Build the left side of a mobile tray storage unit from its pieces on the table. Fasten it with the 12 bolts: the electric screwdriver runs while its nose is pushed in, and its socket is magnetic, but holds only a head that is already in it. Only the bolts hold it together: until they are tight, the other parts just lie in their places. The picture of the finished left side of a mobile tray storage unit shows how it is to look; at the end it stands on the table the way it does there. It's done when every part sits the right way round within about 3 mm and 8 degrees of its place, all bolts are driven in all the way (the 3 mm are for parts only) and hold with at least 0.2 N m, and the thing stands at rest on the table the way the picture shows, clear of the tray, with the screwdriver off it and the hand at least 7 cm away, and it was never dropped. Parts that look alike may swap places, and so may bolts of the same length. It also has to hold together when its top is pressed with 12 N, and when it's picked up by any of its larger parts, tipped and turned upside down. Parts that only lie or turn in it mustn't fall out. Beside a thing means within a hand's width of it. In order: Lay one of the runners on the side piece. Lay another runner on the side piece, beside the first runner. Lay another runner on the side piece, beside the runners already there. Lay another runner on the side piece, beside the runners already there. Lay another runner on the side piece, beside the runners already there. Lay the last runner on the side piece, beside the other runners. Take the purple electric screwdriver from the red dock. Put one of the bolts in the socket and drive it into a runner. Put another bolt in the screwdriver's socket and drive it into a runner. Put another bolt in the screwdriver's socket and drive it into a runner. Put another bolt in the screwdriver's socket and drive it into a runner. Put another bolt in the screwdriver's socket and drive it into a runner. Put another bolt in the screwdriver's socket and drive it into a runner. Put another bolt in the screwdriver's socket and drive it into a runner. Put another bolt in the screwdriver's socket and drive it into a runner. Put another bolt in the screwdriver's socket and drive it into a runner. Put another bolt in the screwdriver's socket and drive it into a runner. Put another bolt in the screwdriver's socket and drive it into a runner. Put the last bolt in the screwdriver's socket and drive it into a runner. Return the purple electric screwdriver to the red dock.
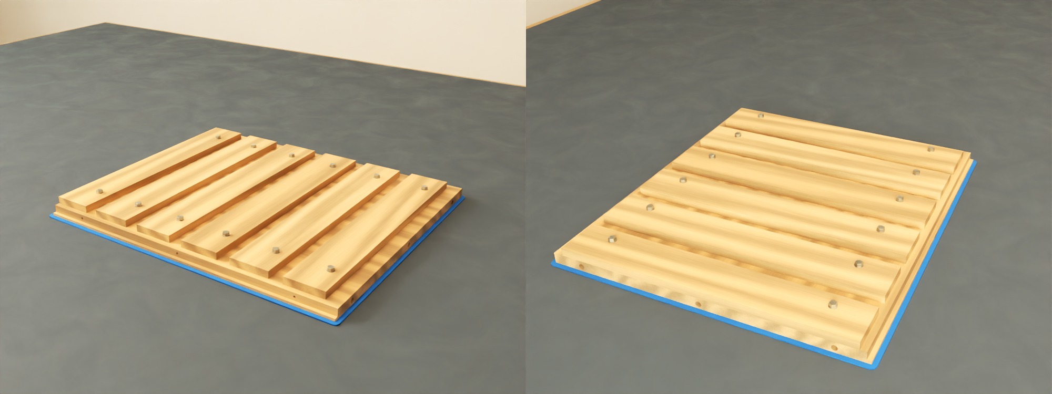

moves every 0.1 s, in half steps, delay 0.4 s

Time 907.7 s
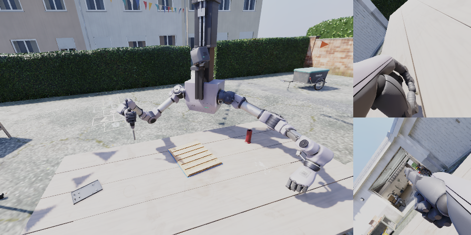C524 R435598483597498475475494403000t565595580i521535564m505532559r489530557l472541570e431647577 L639675399500600499589500545000t516459607i521448609m505456567r488459559l472461554e653624487

L504504509502500500500 B471486559
L501502504 B466483568
Lt502497499 B466483571
B467483570
B470484564
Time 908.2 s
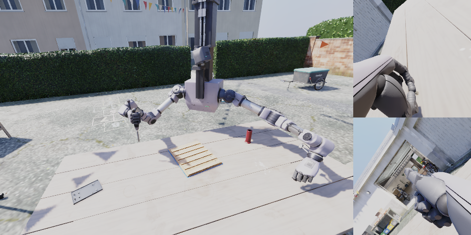C524 R448598478599498487487494401000t565595580i521535564m505532559r489530557l472541570e433647572 L661675419501600500583500555000t516459607i521448609m505456567r488459559l472461554e664624509

B475487552
B481491538
B489495523
hold
Rl500500499
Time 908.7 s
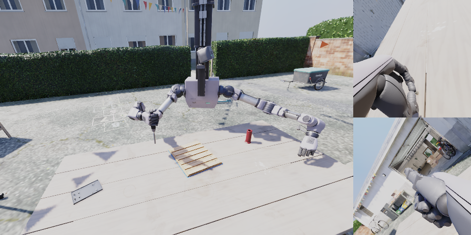C524 R475598476599498511511494401000t565595580i521535564m505532559r489530557l472541570e438647563 L695675469500600500568500573000t516459607i521448609m505456567r488459559l472461554e678624556

hold
hold
hold
hold
hold
